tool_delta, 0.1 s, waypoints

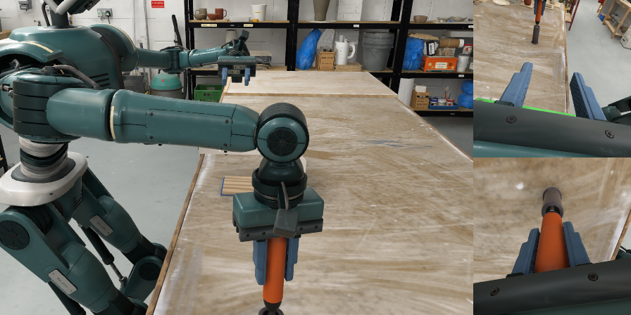R 54 369 457, -1 100 0, -97 -1 -23, 29. L -2 236 1106, -4 23 -97, -100 0 4, 50. Base. Camera 560, 0 39 92, 100 0 0

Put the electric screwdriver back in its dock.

R500500522500500500471 L500500501500500500500 B500500500
